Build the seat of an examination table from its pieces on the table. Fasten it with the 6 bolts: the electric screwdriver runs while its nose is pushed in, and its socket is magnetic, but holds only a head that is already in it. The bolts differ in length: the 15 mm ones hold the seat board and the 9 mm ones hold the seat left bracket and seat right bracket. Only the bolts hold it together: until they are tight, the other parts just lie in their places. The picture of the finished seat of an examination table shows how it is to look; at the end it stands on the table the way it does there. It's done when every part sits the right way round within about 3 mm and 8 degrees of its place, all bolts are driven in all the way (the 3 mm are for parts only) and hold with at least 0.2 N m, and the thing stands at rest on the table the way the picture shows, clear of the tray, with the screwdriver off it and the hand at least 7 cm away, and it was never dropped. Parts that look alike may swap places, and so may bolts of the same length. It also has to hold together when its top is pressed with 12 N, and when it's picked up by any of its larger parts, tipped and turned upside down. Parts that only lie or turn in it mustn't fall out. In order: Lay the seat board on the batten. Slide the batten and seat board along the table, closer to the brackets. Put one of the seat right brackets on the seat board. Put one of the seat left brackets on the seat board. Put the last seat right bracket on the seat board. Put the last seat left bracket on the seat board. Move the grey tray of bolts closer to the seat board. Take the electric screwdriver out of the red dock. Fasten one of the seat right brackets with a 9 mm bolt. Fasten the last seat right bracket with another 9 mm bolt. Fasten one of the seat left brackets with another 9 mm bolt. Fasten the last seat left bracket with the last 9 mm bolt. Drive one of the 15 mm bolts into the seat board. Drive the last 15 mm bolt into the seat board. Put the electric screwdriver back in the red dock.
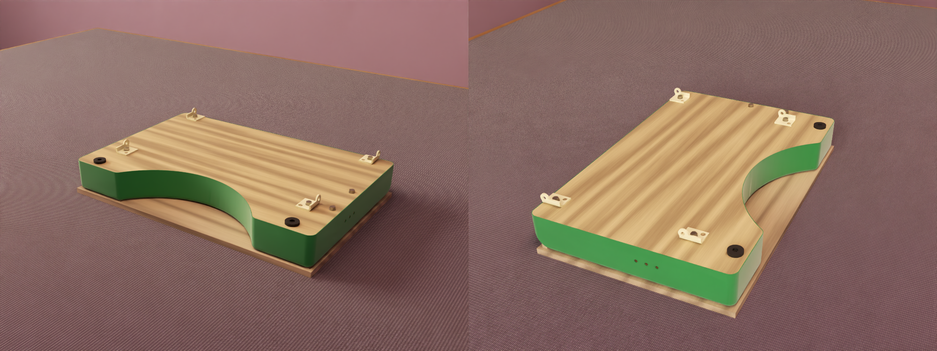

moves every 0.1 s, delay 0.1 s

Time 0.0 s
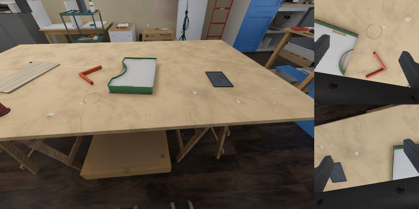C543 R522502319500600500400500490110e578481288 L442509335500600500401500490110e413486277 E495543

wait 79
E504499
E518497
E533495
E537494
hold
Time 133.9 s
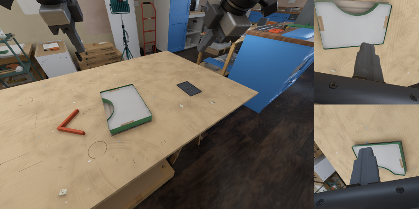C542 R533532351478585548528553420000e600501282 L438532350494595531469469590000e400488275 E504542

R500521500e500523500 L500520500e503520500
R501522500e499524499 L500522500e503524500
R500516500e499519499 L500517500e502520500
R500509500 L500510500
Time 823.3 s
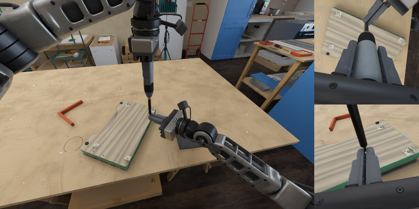C542 R492592335418522553554500584002e590591258 L492550334500600500491500400032e430516306 E504542

L500500500500481500500
L500500500500481500500
L500500500500481500500
L500500500500481500500
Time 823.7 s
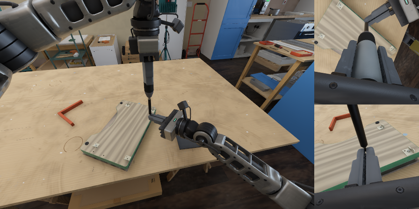C542 R492592335418522553554500584002e590591258 L492550335500600500520500402032e429515306 E504542

L500500500500481500500
L500499500500480500500
L500500501500480500500
L500500501500481499500
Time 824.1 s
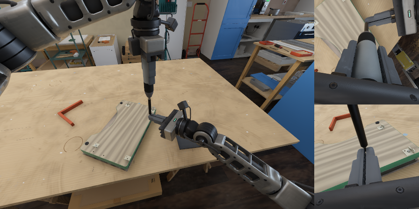C542 R492592335418522553554500584002e590591259 L492550335500600500551500414032e429514306 E504542

L500500500500481499500
L500500500500481500500
L500500500500481500500
L499500500500481500500
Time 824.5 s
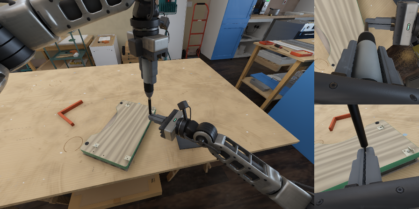C542 R492592335418522553554500584001e590591258 L492550335500600500571500429032e429514305 E504542

L499499500500481500500
L500500500500483500500
L500500500500493500500
L500500500500502500500
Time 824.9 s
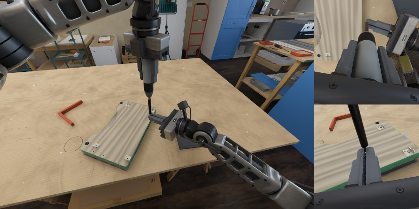C542 R492592335418522553554500584002e590591258 L492550335501600500588500452032e429514305 E504542

L500500500500506500500
L500500500500507500500
hold
hold
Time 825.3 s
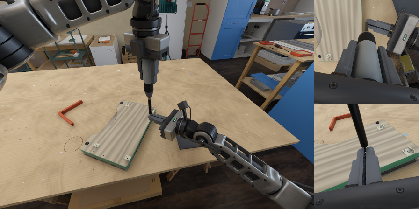C542 R492592335418522553554500584002e590591258 L492550335501600500585499447032e429514305 E504542

hold
hold
Le501507502
hold
hold
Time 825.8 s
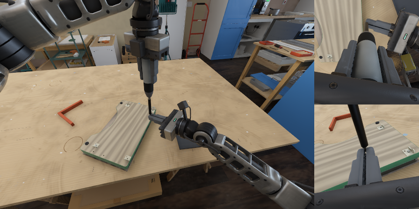C542 R492592335418522553554500584002e590591259 L492550335501600500584500446032e429515306 E504542

hold
L500500500500501500500
L501500500500508500500
L501500499500515500500
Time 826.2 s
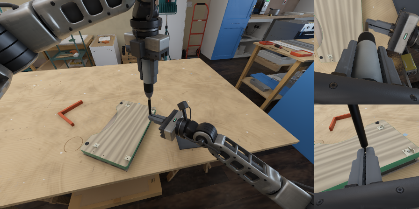C542 R492592335418522553554500584002e590591258 L492550335500600500583500444032e429516306 E504542

L501500499500518500500
L500500499500519500500
L500500500500520500500
L500500500500520499500
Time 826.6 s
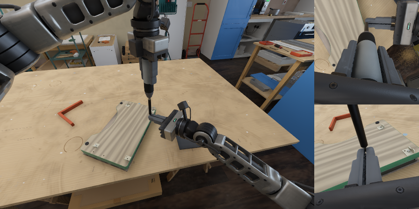C542 R492592335418522553554500584002e590591258 L492550335500600500565500424032e430516306 E504542

L500500499500519499500
L500500499500519500500
L501501499500519500500
L501501500500519500500
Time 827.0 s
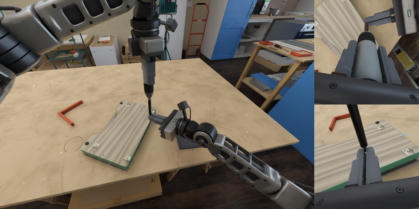C542 R492592335418522553554500584002e590591258 L492550335500600500540500408032e430517306 E504542

L500500500500520500500
L500500499500519500500
L500500499500519500500
L500500499500519499500
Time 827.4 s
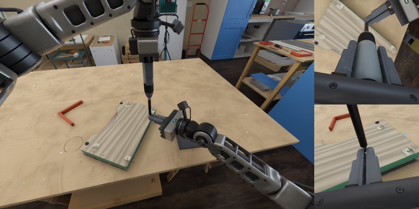C542 R492592335418522553554500584002e590591258 L492550335500600500512500401032e430518306 E504542

L500500499500519499500
L500500499500519500500
L500500500500520500500
L500501500500520500500
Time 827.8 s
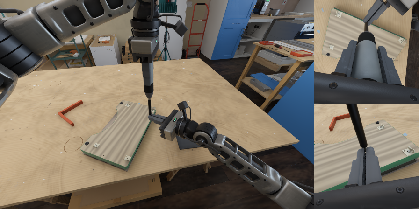C542 R492592335418522553554500584002e590591258 L492550334500600500482500402032e430518306 E504542

L500501499500519500500
L500500499500518500500
L500500500500509500500
L500500500500499500500
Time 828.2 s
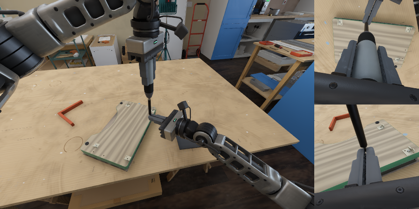C542 R492592335418522553554500584002e590591258 L492550334500600500456500410032e430519307 E504542

L500500500500494500500
L500500500500493500500
L500500500500495500500
hold
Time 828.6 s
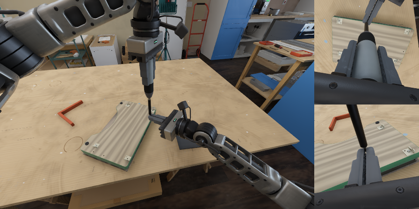C542 R492592335418522553554500584002e590591258 L492550334500600500464500407032e430519307 E504542

hold
hold
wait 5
L500500500500497500500
L500500500500489500500
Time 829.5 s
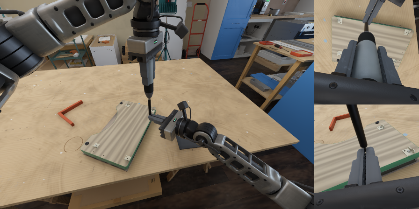C542 R492592335418522553554500584002e590591258 L492550334500600500466500406032e430518306 E504542

L500501500500483500500
L500501500500481500500
L500500500500481500500
L500500500500481500500
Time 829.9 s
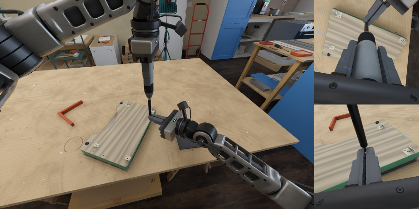C542 R492592335418522553554500584002e590591258 L492550334500600500488500401032e430518306 E504542

L500500500500480500500
L500501501499480500500
L500501501499481500500
L500500500500481500500
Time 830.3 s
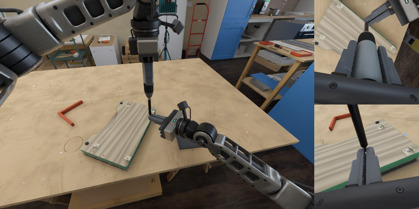C542 R492592335418522553554500584002e590591258 L492550335500600500518500402032e430518306 E504542

L500500499500481500500
L500500500500481500500
L500500500500481500500
L500500500500480500500
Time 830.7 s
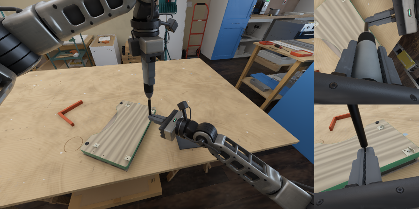C542 R492592335418522553554500584001e590591258 L492550335500600500545500411032e430517306 E504542

L500501500500480500500
L500501501500481499500
L500500501500481499500
L500500500500481500500
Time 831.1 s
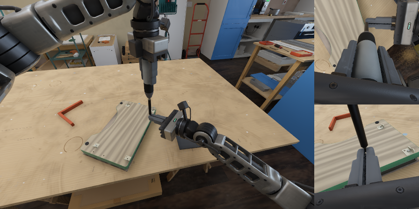C542 R492592335418522553554499584002e590591258 L492551335500600500569500428032e429517306 E504542

L500500500500481500500
L500500500500481500500
L499500500500485500500
L500501500500495500500
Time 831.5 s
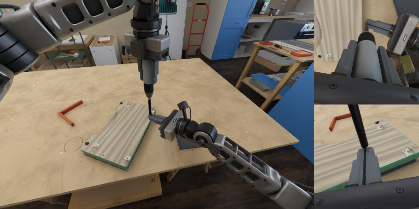C542 R492592335418522553554500584001e590591258 L492550335500600500587500450032e429516306 E504542

L500501500500503500500
L500500500500507500500
L500500500500506500500
L500500500500503500500
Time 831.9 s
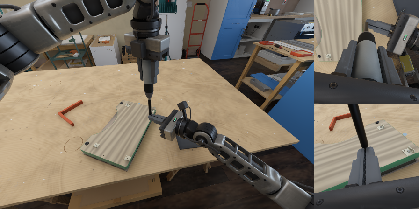C542 R492592335418522553554500584001e590591258 L492551335500600500585500447032e429516306 E504542

hold
hold
hold
Le500506501
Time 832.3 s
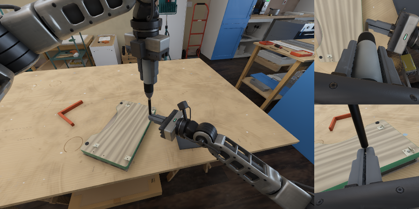C542 R492592335418522553554500584002e590591258 L492551335500600500584500446032e429516306 E504542

hold
R500499500500500501500
hold
R500499500500500500514
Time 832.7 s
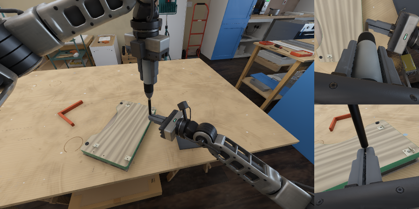C542 R492592335418522553554500584002e590591258 L492551335500600500584500446032e430518306 E504542

R500499500500500500509
L500498500e498495499
hold
hold
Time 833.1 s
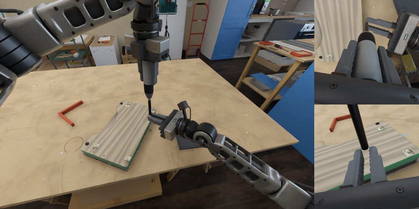C542 R492592335418522553554500584011e590591258 L492551335500600500584500446032e430518306 E504542

hold
L500497500
L500491500e500488497
L501485500e500481495
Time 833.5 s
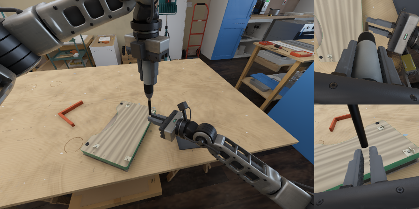C542 R492593335418522553554500584011e590591258 L492551335500600500584500446032e429517306 E504542

L501484499
L501487499e501488496
hold
R500500500 L500497500
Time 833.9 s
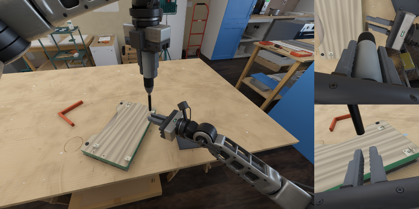C542 R492592335418522553554500584011e590591259 L492544335500600500584500446032e430510304 E504542

hold
hold
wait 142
L497499500
L490499499e490493496
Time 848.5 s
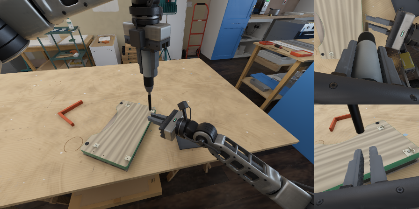C542 R492592335418522553554500584011e590591258 L492544335500600500584500446032e430510304 E504542

L481499499e481491492
L471498498
R499501500499500497500 L463499497
R498502501497499492500 L457497498500501500500e463496484
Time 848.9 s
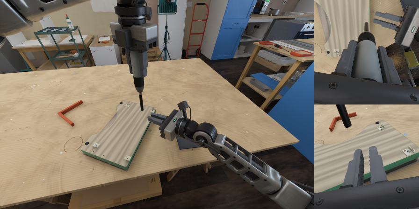C542 R492592335418522553554500584011e590591258 L483544334500600500584500446032e423508302 E504542

R498503501494499486504 L454497498
R499505501491498479500 L453498496e463500480
R499507501488498474500 L453499496500500500500
R500507500487497472500 L454498497
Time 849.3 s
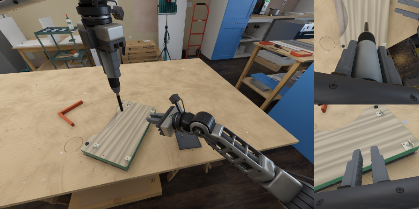C542 R491594335426547548552495585015e587589264 L463544333501600500584500445032e407508294 E504542

R501507499486496471500 L457498497
R501506500486496471500 L461499498
R501505499486495472500 L467500499
R502504499485495472500 L476500498
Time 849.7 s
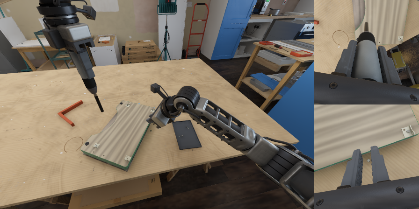C542 R491597335451581532544491589015e578579282 L445544331501600501584500445032e395511285 E504542

R503503498484495473500 L485500498500500500500
R503501497484495474500
R503501497486495477500
R502500498489496483500
